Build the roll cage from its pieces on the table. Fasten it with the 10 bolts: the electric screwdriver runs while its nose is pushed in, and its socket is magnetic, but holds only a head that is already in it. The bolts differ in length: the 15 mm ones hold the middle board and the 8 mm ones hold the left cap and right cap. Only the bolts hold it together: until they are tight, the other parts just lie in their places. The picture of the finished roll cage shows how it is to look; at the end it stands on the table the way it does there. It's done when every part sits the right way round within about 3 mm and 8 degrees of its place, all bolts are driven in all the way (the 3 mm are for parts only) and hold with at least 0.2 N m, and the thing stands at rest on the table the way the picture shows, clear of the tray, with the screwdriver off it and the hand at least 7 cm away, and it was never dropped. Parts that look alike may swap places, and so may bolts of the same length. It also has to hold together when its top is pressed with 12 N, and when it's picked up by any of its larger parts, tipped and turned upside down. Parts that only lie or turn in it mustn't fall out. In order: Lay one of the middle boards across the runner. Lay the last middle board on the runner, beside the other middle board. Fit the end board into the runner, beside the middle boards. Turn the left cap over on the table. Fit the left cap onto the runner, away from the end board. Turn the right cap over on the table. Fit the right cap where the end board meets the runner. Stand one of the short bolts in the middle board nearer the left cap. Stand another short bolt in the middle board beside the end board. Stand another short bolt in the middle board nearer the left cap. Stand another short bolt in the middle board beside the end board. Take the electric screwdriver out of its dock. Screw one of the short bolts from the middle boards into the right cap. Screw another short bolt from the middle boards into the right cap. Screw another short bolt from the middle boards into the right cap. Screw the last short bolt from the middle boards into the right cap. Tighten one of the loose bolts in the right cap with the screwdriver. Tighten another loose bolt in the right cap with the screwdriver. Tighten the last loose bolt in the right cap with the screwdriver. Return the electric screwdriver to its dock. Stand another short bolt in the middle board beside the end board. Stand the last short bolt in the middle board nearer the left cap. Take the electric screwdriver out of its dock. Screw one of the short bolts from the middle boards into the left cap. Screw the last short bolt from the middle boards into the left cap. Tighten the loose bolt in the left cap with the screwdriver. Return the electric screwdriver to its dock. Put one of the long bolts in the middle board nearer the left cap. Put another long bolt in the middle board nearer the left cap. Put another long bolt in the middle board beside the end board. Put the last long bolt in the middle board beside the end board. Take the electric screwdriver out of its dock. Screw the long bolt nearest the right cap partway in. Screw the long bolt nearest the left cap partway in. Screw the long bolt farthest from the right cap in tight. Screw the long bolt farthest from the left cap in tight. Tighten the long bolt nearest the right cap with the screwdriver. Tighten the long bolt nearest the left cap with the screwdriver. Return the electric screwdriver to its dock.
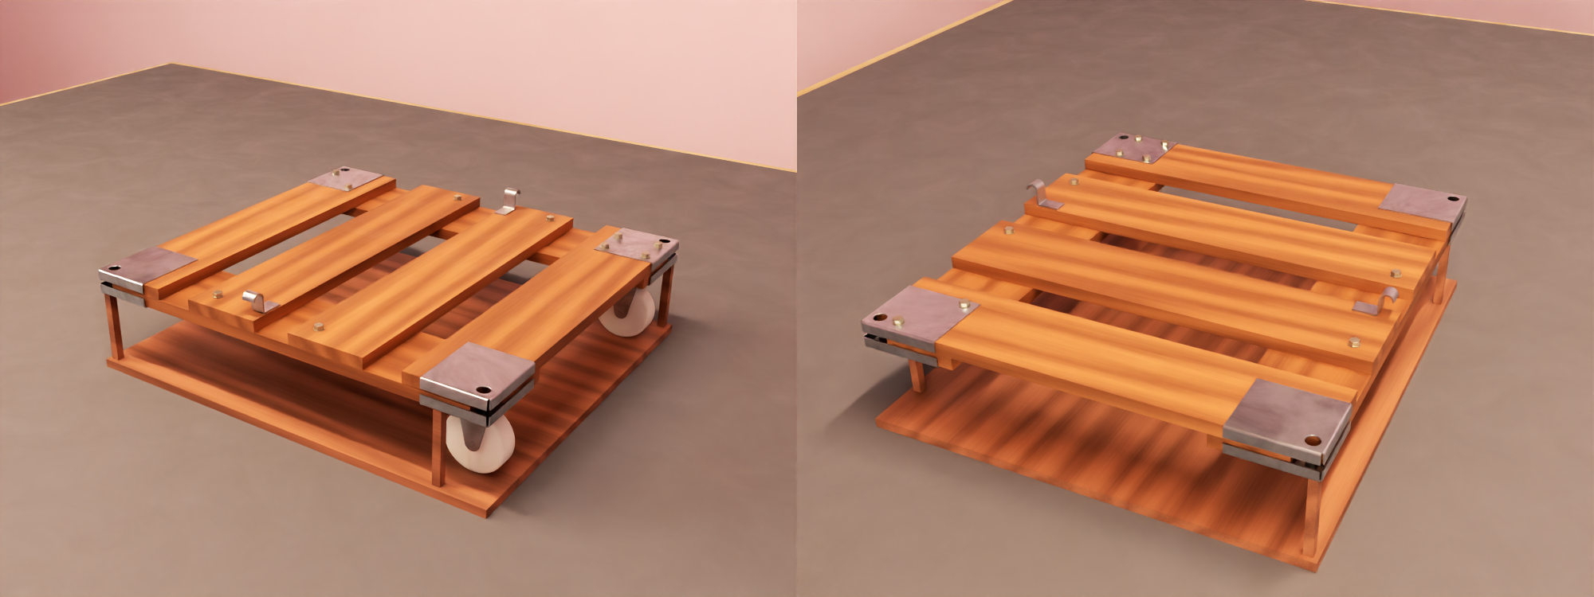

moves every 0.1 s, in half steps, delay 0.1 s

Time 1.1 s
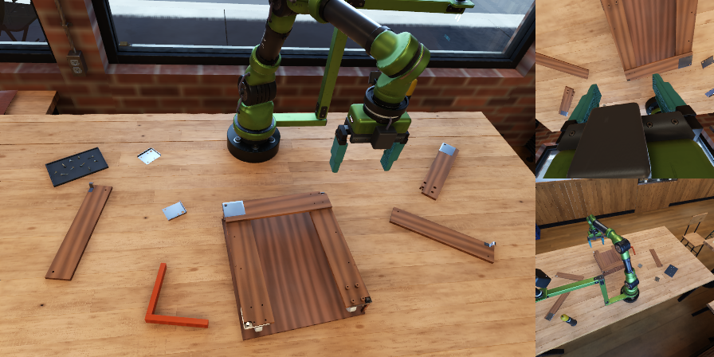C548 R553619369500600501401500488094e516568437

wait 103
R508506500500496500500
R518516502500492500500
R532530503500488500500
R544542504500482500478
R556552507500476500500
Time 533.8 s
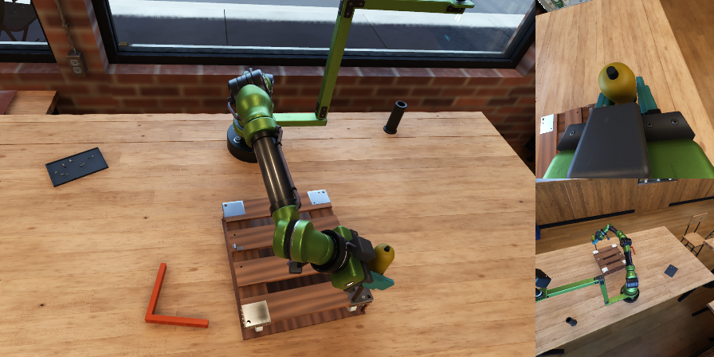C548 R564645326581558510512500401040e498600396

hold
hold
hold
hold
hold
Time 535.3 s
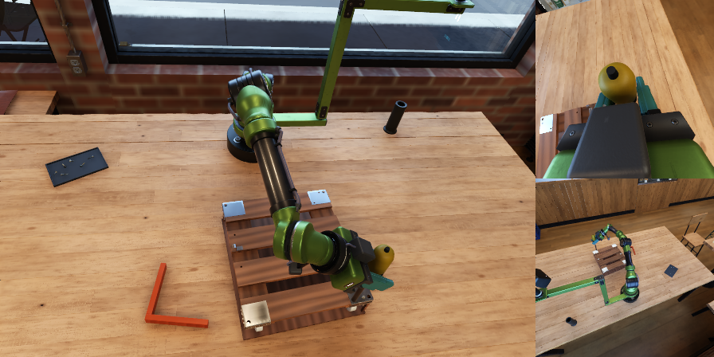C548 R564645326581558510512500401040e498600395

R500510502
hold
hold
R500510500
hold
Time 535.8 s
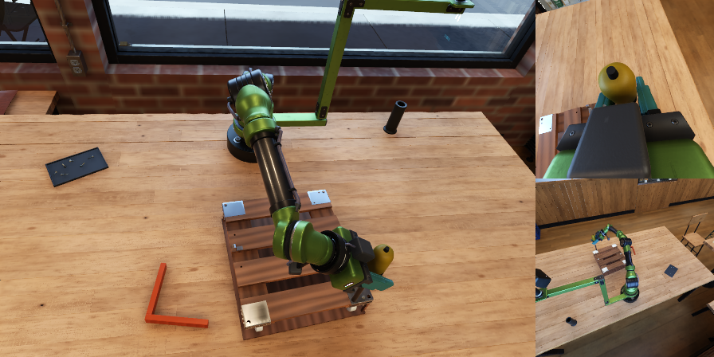C548 R564645327581558509512500401040e498599396

hold
R500510500500500500500
hold
hold
hold
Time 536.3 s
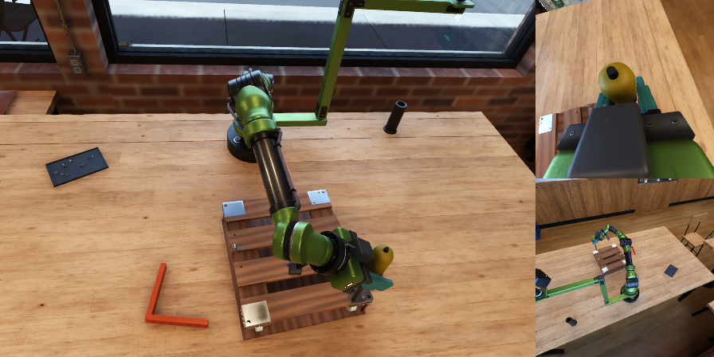C548 R564646327581558510512500401040e498600395

hold
hold
hold
hold
hold
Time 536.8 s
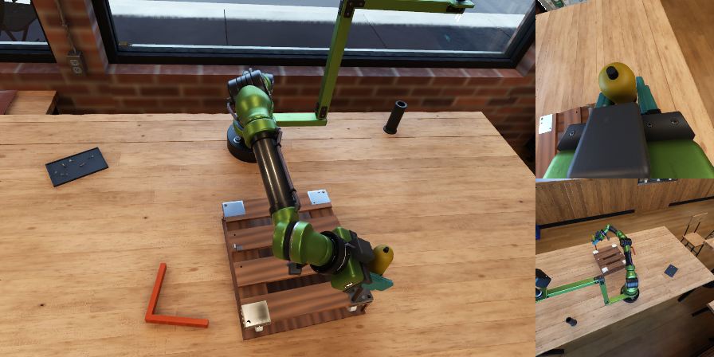C548 R564646327581558510512500401040e498600395

hold
hold
hold
hold
hold
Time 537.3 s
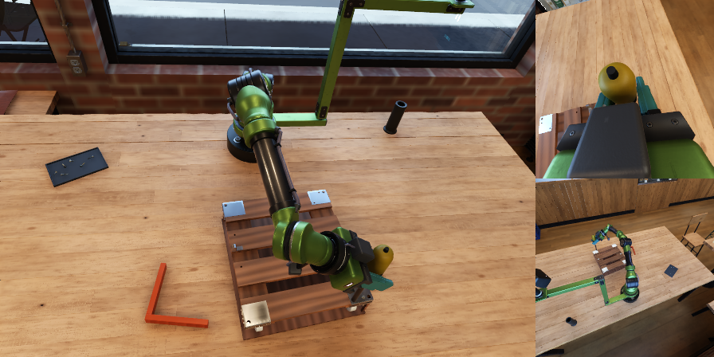C548 R564646327581558510512500401040e498600395

hold
hold
hold
hold
R500508500
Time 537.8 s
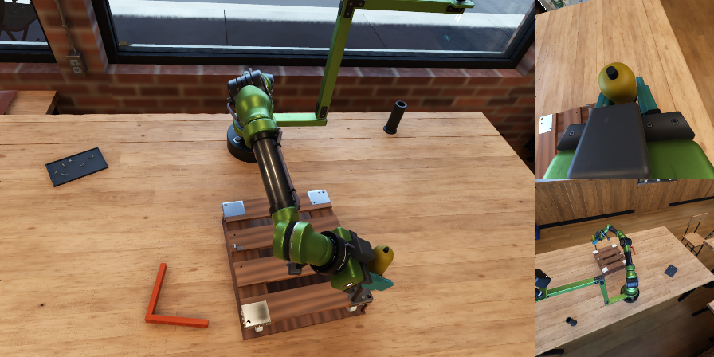C548 R564646327581558510512500401040e498600395

R500506500500498500500
R500504500
R500502500500494500500
R500498502500492500500
R500498502500492500500
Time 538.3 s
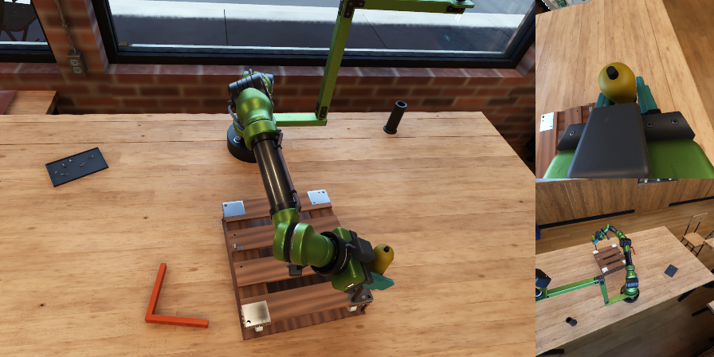C548 R564645327581557512515500401040e498601395

R500496500
R500492500
R500488500
hold
R500496500500498500500
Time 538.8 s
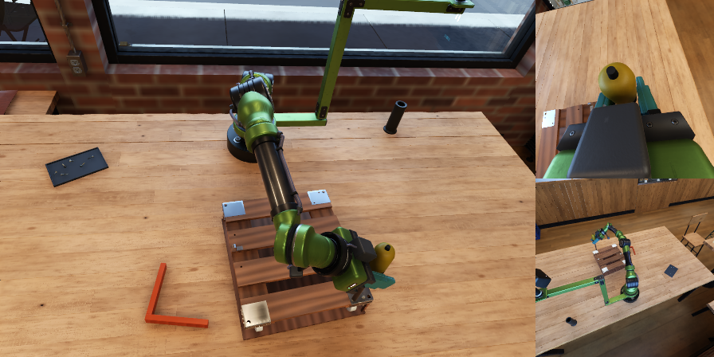C548 R564643327581557514517500402040e499602394

hold
hold
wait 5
R500500502
R500502502
R500502500
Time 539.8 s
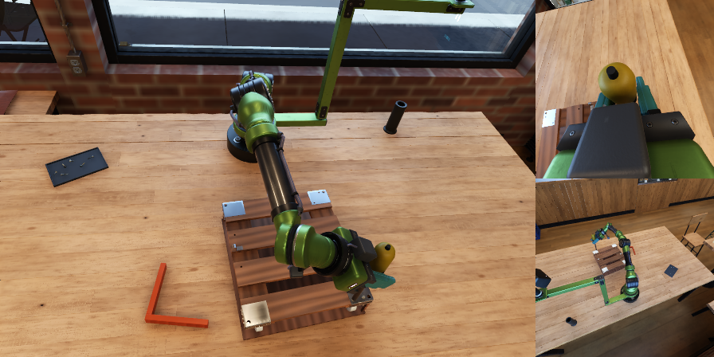C548 R564644327580557515518500402040e500603394

R500502500
R500504500
R500504500
hold
R500500500
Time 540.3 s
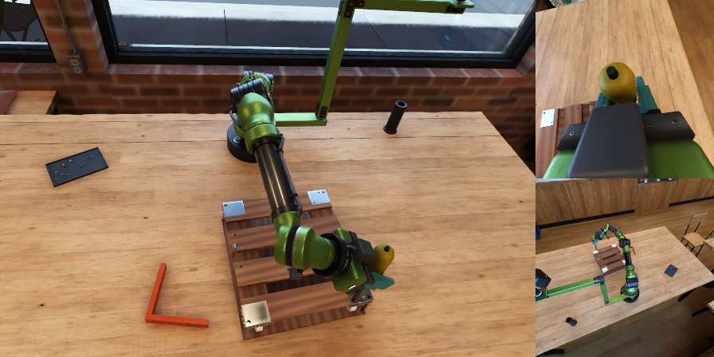C548 R564645327580558515518500402040e499603393

hold
hold
R500500500
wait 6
R500502500500498500500
R500500502500494500500
R500496502
R500494500500498500500
R500490500
